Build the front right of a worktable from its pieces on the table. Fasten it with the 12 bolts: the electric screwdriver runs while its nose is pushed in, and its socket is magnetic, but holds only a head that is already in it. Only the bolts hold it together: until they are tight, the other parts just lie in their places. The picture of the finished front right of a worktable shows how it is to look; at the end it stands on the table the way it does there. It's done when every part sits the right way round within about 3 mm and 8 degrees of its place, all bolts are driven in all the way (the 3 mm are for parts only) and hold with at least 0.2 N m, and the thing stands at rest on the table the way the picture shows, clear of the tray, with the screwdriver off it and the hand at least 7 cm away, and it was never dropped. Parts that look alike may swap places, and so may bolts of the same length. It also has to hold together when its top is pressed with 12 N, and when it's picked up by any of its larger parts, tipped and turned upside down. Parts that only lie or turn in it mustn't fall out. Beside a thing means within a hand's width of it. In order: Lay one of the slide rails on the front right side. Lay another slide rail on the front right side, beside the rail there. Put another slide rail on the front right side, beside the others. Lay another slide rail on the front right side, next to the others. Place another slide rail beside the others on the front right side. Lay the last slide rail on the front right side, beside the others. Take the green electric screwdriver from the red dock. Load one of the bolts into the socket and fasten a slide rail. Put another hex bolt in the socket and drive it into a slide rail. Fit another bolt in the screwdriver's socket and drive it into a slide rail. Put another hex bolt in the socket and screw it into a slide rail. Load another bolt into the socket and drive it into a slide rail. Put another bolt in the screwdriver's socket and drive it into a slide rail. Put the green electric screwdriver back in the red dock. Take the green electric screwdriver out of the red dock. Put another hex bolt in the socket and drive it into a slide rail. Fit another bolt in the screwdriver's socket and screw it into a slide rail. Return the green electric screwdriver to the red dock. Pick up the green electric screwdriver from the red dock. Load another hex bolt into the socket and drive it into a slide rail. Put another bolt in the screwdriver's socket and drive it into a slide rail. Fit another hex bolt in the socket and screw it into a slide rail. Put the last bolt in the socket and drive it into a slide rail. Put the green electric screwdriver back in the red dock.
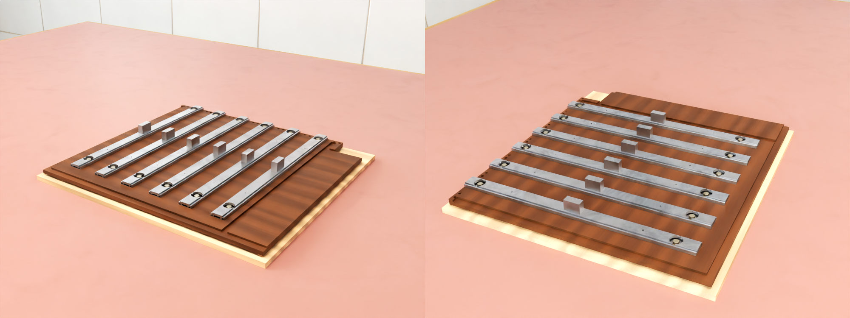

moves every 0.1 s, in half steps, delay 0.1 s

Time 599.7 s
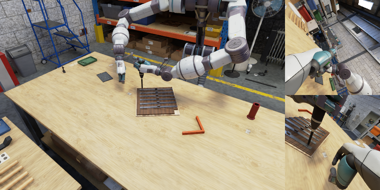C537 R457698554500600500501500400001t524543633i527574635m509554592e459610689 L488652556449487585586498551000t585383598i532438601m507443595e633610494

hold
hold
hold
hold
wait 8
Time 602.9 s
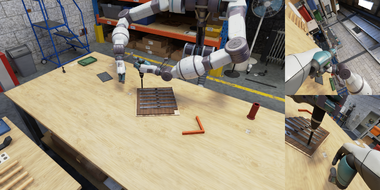C537 R457698554500600500501500400001t524543633i527574635m509554592e459610689 L488652556449487585586498551000t585383598i532438601m507443595e633610494

hold
hold
hold
hold
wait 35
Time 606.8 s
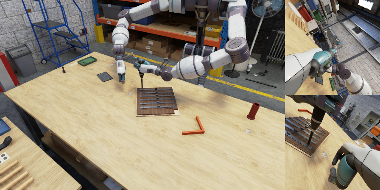C537 R457698554500600500501500400001t524543633i527574635m509554592e459610689 L488652556449487585586498551000t585383598i532438601m507443595e633610494

hold
L502502502498500500500
L506510501496500501500
L506514501496500501500
L502510500
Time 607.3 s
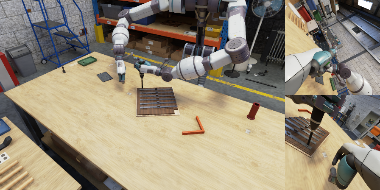C537 R457698554500600500501500400001t524543633i527574635m509554592e459610689 L489654556449488585586499551000t585383598i532438601m507443595e633611494

L500506500
L502502498
hold
L503496495
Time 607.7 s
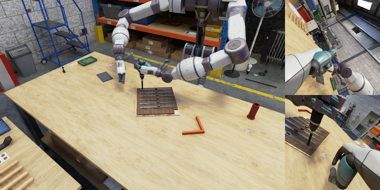C537 R457698554500600500501500400001t524543633i527574635m509554592e459610689 L489655556450487585586499551000t585383598i532438601m507443595e633612494

L503498495
L503498493
hold
L502498498
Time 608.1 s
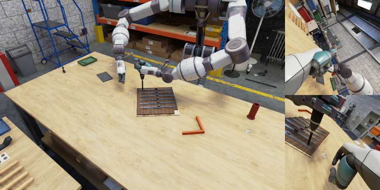C537 R457698554500600500501500400001t524543633i527574635m509554592e459610689 L489655555450487585586499551000t585383598i532438601m507443595e633611494

hold
hold
L500498502
L499496504
L497492507
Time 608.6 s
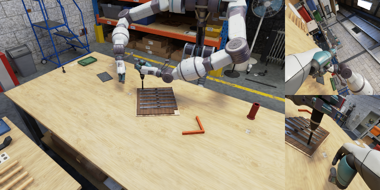C537 R457698554500600500501500400001t524543633i527574635m509554592e459610689 L489655555450487585586499551000t585383598i532438601m507443595e633611494

L498490509
L499488506
L500488502
hold
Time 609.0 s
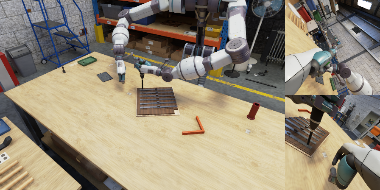C537 R457698554500600500501500400001t524543633i527574635m509554592e459610689 L489653556450487585586499551000t585383598i532438601m507443595e634611494

L500496500
hold
hold
hold
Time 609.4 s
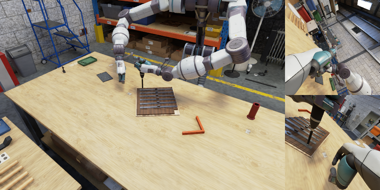C537 R457698554500600500501500400001t524543633i527574635m509554592e459610689 L489652556450487585586499551000t585383598i532438601m507443595e634611494

hold
hold
hold
hold
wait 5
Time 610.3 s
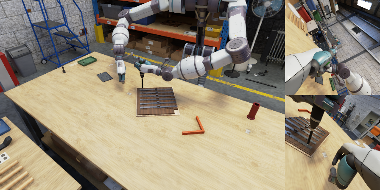C537 R457698554500600500501500400001t524543633i527574635m509554592e459610689 L489652556450487585586499551000t585383598i532438601m507443595e634611494

hold
hold
hold
hold
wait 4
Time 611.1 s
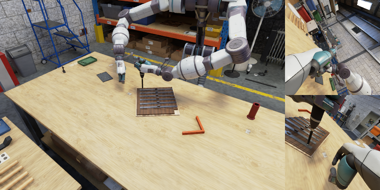C537 R457698554500600500501500400001t524543633i527574635m509554592e459610689 L489652556450487585586499551000t585383598i532438601m507443595e634611494

hold
hold
hold
hold
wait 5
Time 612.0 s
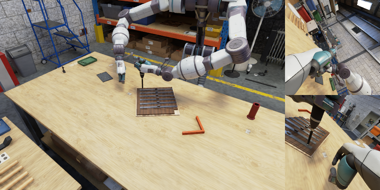C537 R457698554500600500501500400001t524543633i527574635m509554592e459610689 L489652556450487585586499551000t585383598i532438601m507443595e634611494

hold
hold
hold
hold
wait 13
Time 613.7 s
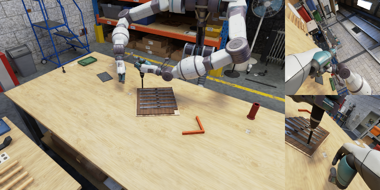C537 R457698554500600500501500400001t524543633i527574635m509554592e459610689 L489652556450487585586499551000t585383598i532438601m507443595e634611494

hold
hold
hold
hold
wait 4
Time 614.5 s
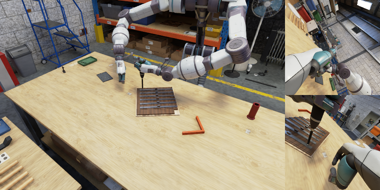C537 R457698554500600500501500400001t524543633i527574635m509554592e459610689 L489652556450487585586499551000t585383598i532438601m507443595e634611494

hold
hold
hold
hold
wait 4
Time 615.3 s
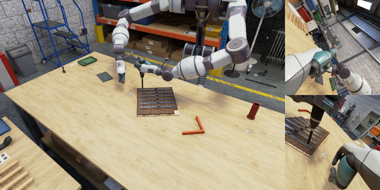C537 R457698554500600500501500400001t524543633i527574635m509554592e459610689 L489652556450487585586499551000t585383598i532438601m507443595e634611494

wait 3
R508500498 L504496499
R523500495500496500500 L514486499498498500500
R547500490500490500500 L534482499498492500500e547508492
R574500482500486500500 L569488499498486498500
R595500475500482500500 L598494499498480498500
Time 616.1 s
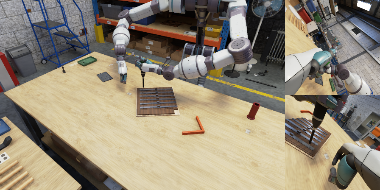C537 R461698553500600500504500400001t524543633i527574635m509554592e460611688 L492650556447487584585500553000t585383598i532438601m507443595e639611493

R604496469500480502500 L606494499498478500500e639556516
R606496470500478502500 L609494501500478502500
R605498475500478500500e509536465 L610494498500478500500e630528524
R603500477500478498500 L610494496500478500500
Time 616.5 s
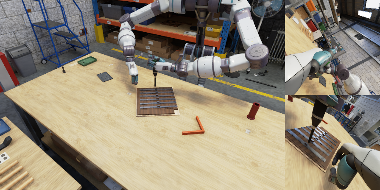C537 R483697547499600500519500402001t524543633i527574635m509554592e462620682 L513649555435488575575500566000t585383598i532438601m507443595e668623496

R603500475500480498500 L606494497498478500500e610500525
R593502475500482500500 L590502499500482502500
R571500480500486500500 L557512500500488502500
R544502488500490500500 L527520500i500501497m500500496
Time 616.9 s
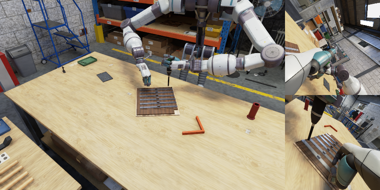C537 R504698542499600499533499406001t524543633i527574635m509554592e464629674 L535649554423488563563499577000t585383598i532438601m507443595e692624501

L506514501
R502500500
Lm500500496
hold
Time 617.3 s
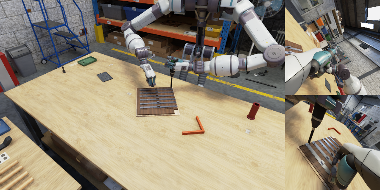C537 R510698540499600499537500407001t524543633i527574635m509554592e466632672 L539652554422487561562499579000t585383598i532438601m507443595e695625503

hold
hold
hold
Lm500500496
hold
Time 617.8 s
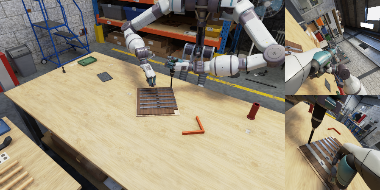C537 R510698540500600499537499407001t524543633i527574635m509554592e466632672 L539652554422487561562499579000t585383598i532438601m507443595e695625503

R500500500
hold
Li500501497
hold
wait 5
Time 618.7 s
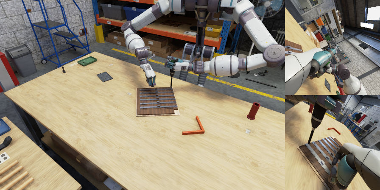C537 R510698540500600499537499407001t524543633i527574635m509554592e466632672 L539652554422487561562500579000t585383598i532439600m507444594e695625503

hold
hold
hold
hold
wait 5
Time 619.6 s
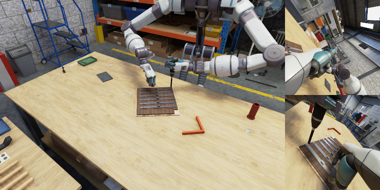C537 R510698540500600499537499407001t524543633i527574635m509554592e466632672 L539652554422487561562499579000t585383598i532439600m507444594e695625503

hold
hold
hold
hold
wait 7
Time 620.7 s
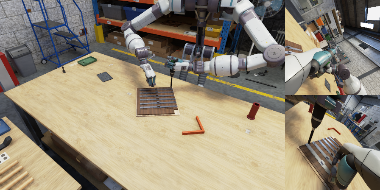C537 R510698540500600499537499407001t524543633i527574635m509554592e466632672 L539652554422487561562499579000t585383598i532439600m507444594e695625503

hold
hold
hold
hold
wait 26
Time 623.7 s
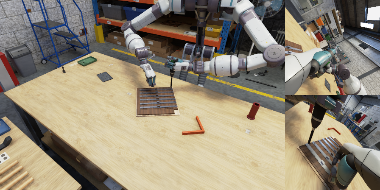C537 R510698540500600499537499407001t524543633i527574635m509554592e466632672 L539652554422487561562499579000t585383598i532439600m507444594e695625503

hold
hold
hold
hold
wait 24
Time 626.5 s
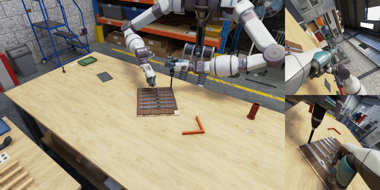C537 R510698540500600499537499407001t524543633i527574635m509554592e466632672 L539652554422487561562499579000t585383598i532439600m507444594e695625503

hold
hold
hold
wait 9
L500504502
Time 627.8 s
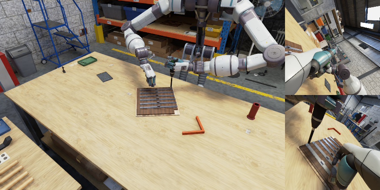C537 R510698540500600499537499407001t524543633i527574635m509554592e466632672 L539652554422487561562499579000t585383598i532439600m507444594e695625503

L498512502
L498514500
L500510500
L500506502
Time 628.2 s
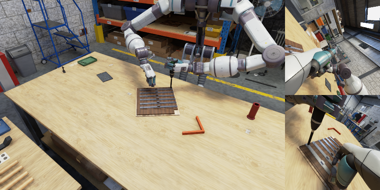C537 R510698540500600499537499407001t524543633i527574635m509554592e466632672 L538654554422487561562500579000t585383598i532439600m507444594e695626503

L501504504
L501502504
L501500506
L501500506e498496498
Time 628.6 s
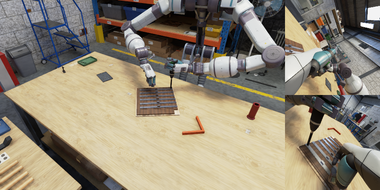C537 R510698540500600499537499407001t524543633i527574635m509554592e466632672 L539655555422487561562500579000t585383598i532439600m507444594e695627504

L501500504
hold
L500500502
hold
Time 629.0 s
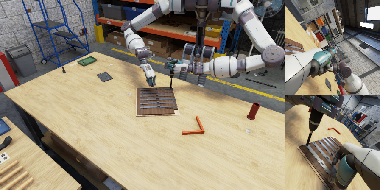C537 R510698540500600499537499407001t524543633i527574635m509554592e466631672 L539655555422487561562500579000t585383598i532439600m507444594e694627504

hold
L500498500
L500494498
L499492494
L500490492
L501490494
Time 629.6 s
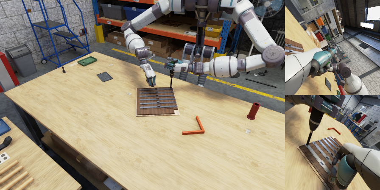C537 R510698540500600499537499407001t524543633i527574635m509554592e466631672 L539654555422487561562499579000t585383598i532439600m507444594e694626504

L500490498
hold
L500496500
hold
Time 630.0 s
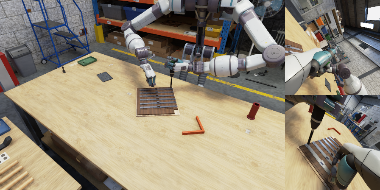C537 R510698540500600499537499407001t524543633i527574635m509554592e466631672 L539653554422487561562499579000t585383598i532439600m507444594e695626503

hold
hold
hold
hold
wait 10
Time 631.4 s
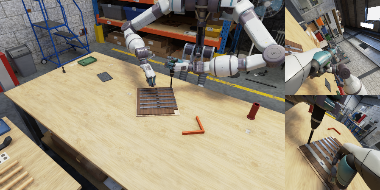C537 R510698540500600499537499407001t524543633i527574635m509554592e466631672 L539653554422487561562499579000t585383598i532439600m507444594e695626503

hold
hold
hold
hold
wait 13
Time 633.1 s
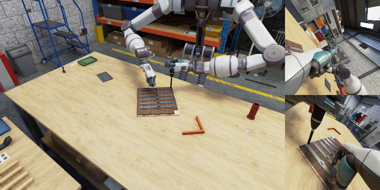C537 R510698540500600499537499407001t524543633i527574635m509554592e466631672 L539653554422487561562499579000t585383598i532439600m507444594e695626503

hold
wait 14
Lm500500496
hold
hold
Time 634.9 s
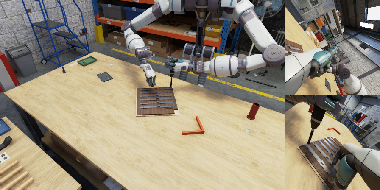C537 R510698540500600499537499407001t524543633i527574635m509554592e466631672 L539653554422487561562499579000t585383598i532439600m507444594e695626503

hold
hold
hold
hold
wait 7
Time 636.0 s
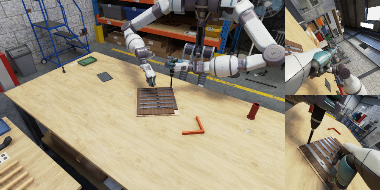C537 R510698540500600499537499407001t524543633i527574635m509554592e466631672 L539653554422487561562499579000t585383598i532439600m507444594e695626503

hold
hold
hold
hold
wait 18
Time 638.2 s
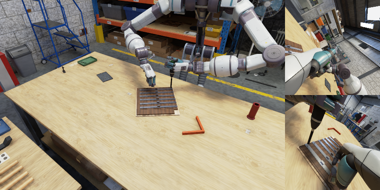C537 R510698540500600499537499407001t524543633i527574635m509554592e466631672 L539653554422487561562499579000t585383598i532439600m507444594e695626503

hold
hold
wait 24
L500500500
L500502500
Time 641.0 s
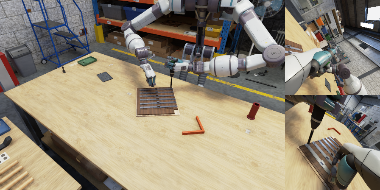C537 R510698540500600499537499407001t524543633i527574635m509554592e466631672 L539653554422487561562500579000t585383598i532439600m507444594e695626503

L500504498
L500506498
L500506500
L500504502500502498500
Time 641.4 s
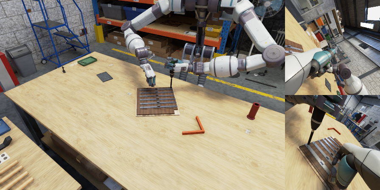C537 R510698540500600499537499407001t524543633i527574635m509554592e466631672 L538654554422487561562500579000t585383598i532439600m507444594e695626503

L502504502500504498500
L502502500498506498500
L502502500498506498500
L502502502498504498500
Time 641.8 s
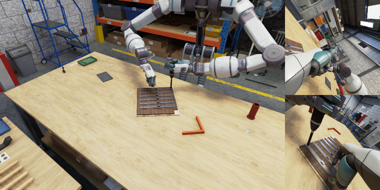C537 R510698540500600499537499407001t524543633i527574635m509554592e466631672 L539654554424487564564499577000t585383598i532439600m507444594e694625503

L503504503498504498500
L502502502500506498500
L502500502500506498500
L502502502498504498500
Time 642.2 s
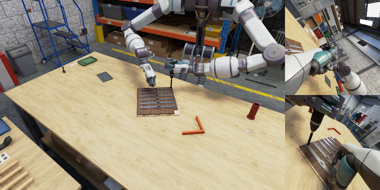C537 R510698540500600499537499407001t524543633i527574635m509554592e466631672 L539655555426488566567499574000t585383598i532439600m507444594e694624502

L502500502498504498500
L502500502500504498500
L502500502498506498500
L502502502
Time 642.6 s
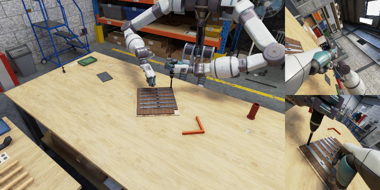C537 R510698540500600499537499407001t524543633i527574635m509554592e466631672 L540656555428488569569499572000t585383598i532439600m507444594e694623501

hold
L502502500500502498500
hold
hold
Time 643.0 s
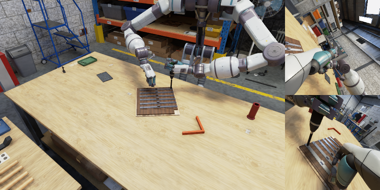C537 R510698540500600499537499407001t524543633i527574635m509554592e466631672 L540656555430488570571499571000t585383598i532439600m507444594e693622501

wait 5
L500500498
hold
L500502500
hold
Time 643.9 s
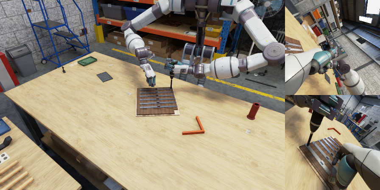C537 R510698540500600499537499407001t524543633i527574635m509554592e466631672 L540656555430488570571499570000t585383598i532439600m507444594e693622500

L500502500
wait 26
L500502500
L498504500
L496506501
L496508501
L498508500e489502498
